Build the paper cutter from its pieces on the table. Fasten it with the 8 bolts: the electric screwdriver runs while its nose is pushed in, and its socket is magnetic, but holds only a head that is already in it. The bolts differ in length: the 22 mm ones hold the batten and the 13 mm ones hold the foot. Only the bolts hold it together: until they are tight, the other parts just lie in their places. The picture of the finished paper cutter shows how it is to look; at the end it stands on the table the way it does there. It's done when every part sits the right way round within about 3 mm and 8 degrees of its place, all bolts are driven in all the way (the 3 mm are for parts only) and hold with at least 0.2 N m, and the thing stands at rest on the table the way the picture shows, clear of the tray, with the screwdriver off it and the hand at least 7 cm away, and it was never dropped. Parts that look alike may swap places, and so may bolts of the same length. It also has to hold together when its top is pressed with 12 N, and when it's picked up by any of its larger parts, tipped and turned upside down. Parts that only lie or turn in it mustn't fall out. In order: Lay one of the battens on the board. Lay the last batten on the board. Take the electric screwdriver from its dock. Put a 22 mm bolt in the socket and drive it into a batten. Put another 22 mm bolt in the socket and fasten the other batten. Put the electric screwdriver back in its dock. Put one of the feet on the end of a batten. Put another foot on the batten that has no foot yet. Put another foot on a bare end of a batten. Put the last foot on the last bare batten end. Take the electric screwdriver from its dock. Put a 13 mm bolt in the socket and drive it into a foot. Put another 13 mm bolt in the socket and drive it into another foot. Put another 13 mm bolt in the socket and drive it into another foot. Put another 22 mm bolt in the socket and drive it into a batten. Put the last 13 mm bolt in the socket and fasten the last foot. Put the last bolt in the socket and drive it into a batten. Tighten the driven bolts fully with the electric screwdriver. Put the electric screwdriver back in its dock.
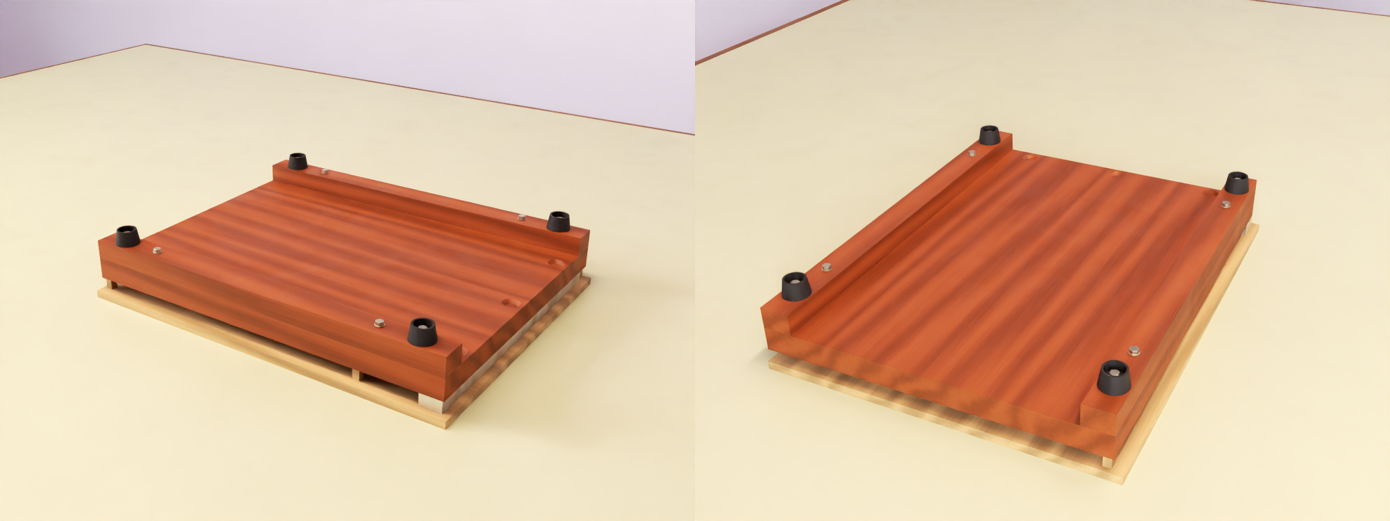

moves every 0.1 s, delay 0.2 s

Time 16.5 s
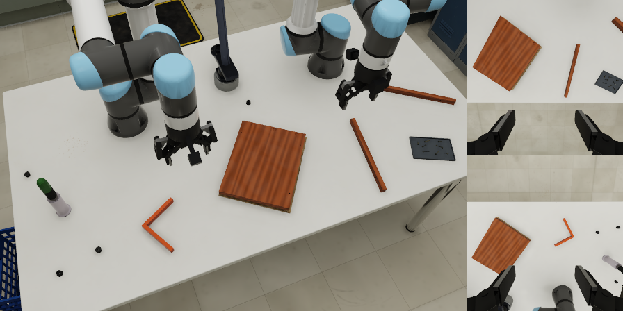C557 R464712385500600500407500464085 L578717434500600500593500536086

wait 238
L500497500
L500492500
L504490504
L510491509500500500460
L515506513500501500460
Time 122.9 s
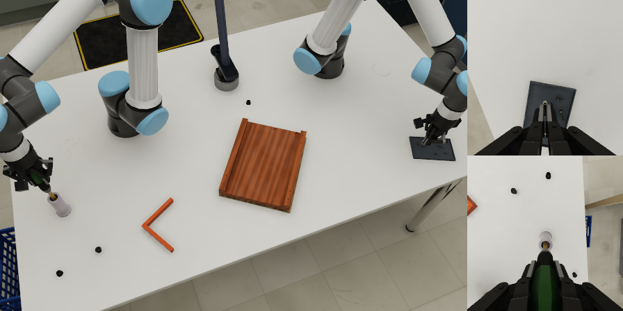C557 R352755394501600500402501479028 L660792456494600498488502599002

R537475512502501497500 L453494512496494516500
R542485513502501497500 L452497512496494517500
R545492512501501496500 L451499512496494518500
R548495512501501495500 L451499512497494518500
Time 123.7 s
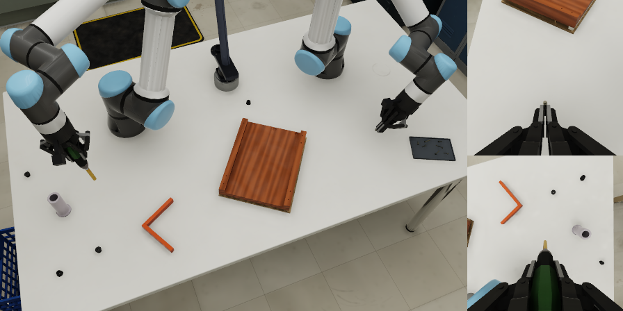C557 R386739405508600504402509482028 L618787465453586481469504595002

R546499514502502494500 L457503505499497509500
R545500514502502494500 L465502500499498505500
R546502514503502494500 L475501498500500503500
R547504512503502493500 L485501498500500501500
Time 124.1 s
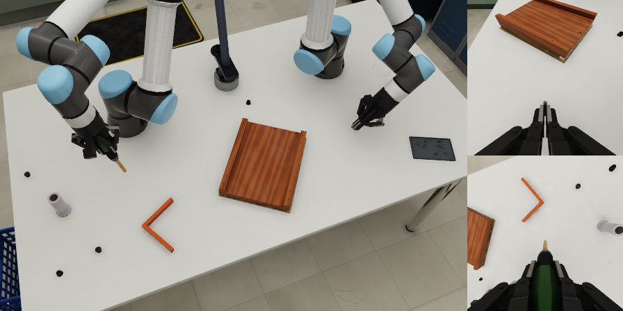C557 R406739411515599506402516485028 L598788468442578477464500593002

R547504511503502493500 L493501499
R545503510503502493500 L498500500
R544502511502502493500
R546501513502502493500
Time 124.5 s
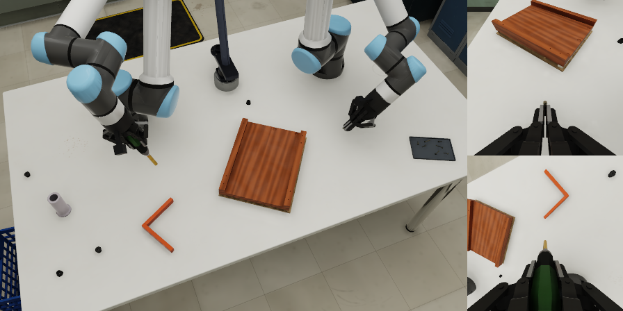C557 R426741416523597510404524489028 L593788467441577477464500593002

R546502513503503493500
R546504513503503493500
R546504512503502493500
R546502512503502493500
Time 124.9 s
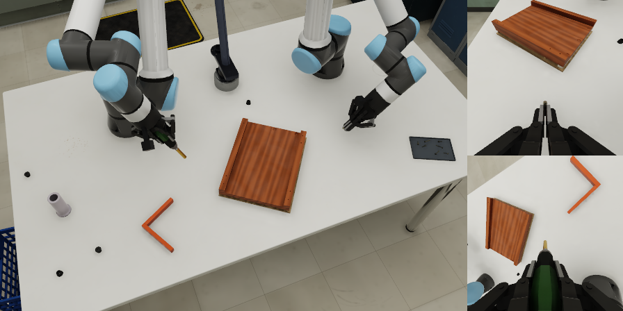C557 R446742422532594513406533494028 L593788467441577477464500593002

R545503511503502493500
R545505511503502493500
R544505512503503493500
R545505513503503493500
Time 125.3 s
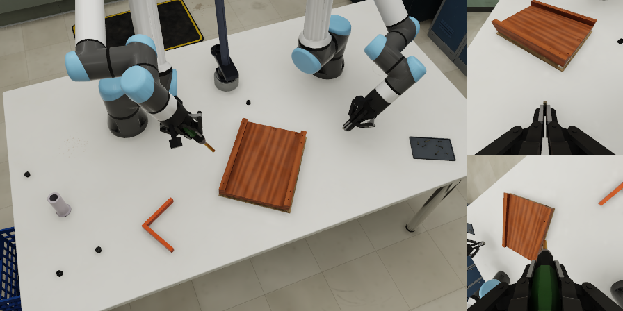C557 R465744427540590516409541498028 L593788467441577477464500593002

R546506513503502493500
R545507512504502493500
R546506511504502493500
R547505511503502493500
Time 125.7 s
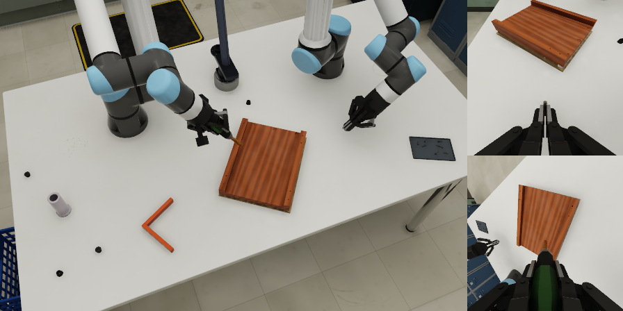C557 R485747433548586519412548503028 L593788467441577477464500593002

R547503511502502494500
R547503512503502494500
R547503513503502494500
R547503514503502494500
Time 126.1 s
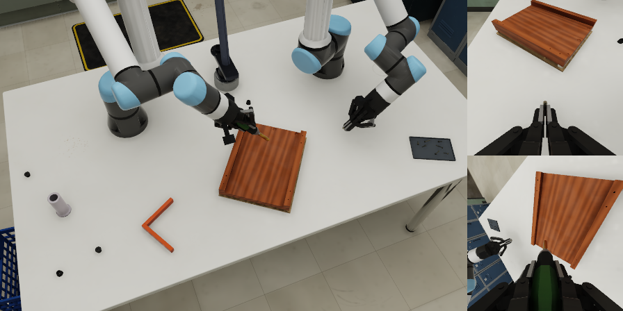C557 R505749438554581522416554508028 L593788467441577477464500593002

R548504514503502494500
R549506514503501495500
R549505514502501495500
R547504513502501495500
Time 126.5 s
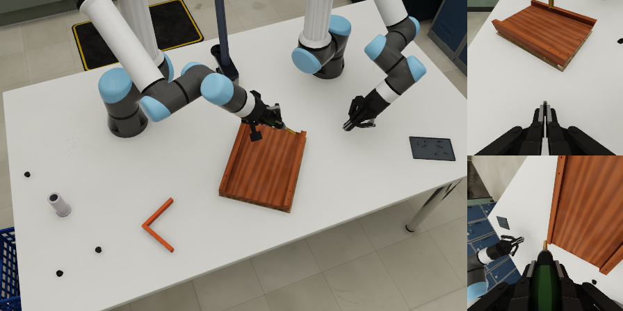C557 R526751445560577524420559513028 L593788467441577477464500593002

R546507514502501495500
R546510516502501496500
R540509513501501497500
R533507510501501497500
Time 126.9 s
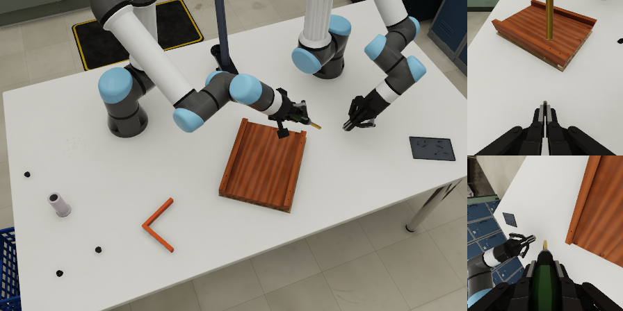C557 R547754451563573525423562515028 L593788467441577477464500593002

R522505506
R513505503
R506503501
hold
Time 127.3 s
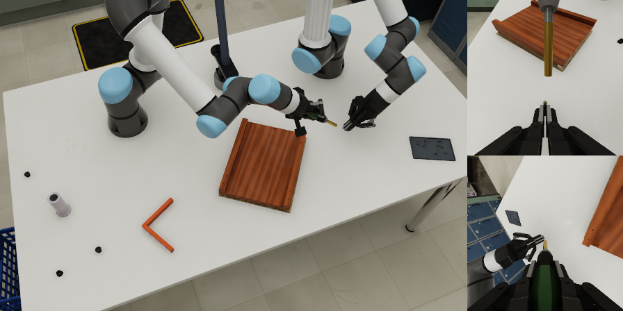C557 R559757455565571526424563516028 L593788467441577477464500593002

hold
hold
R500499500
hold
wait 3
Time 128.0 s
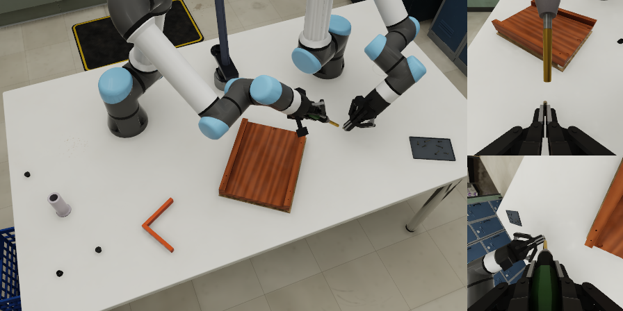C557 R560758455566571526425564517028 L593788467441577477464500593002

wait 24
R502501500
R509506501
R513510502
R511509503
R507506502
R504504502
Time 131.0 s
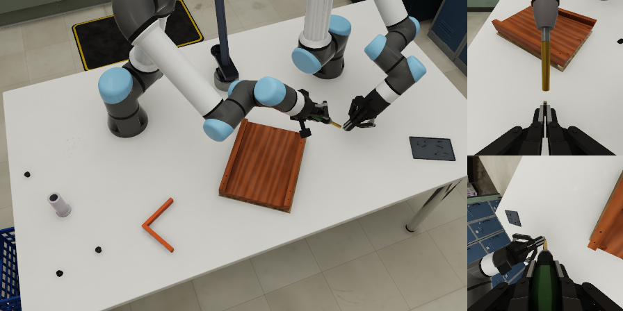C557 R564760456565571526424563516028 L593788467441577477464500593002

R502502501
hold
hold
R500500500
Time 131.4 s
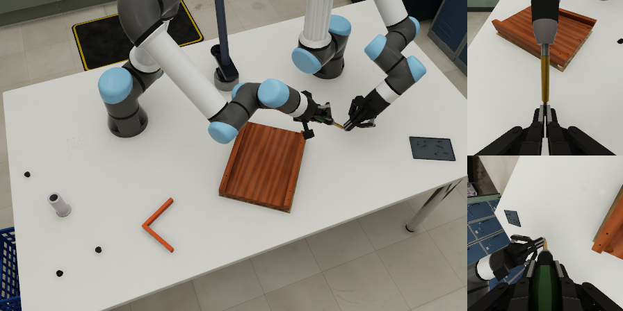C557 R566763457566571526425564517028 L593788467441577477464500593002

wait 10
R500500500
R501501500
R502501501
R502501501
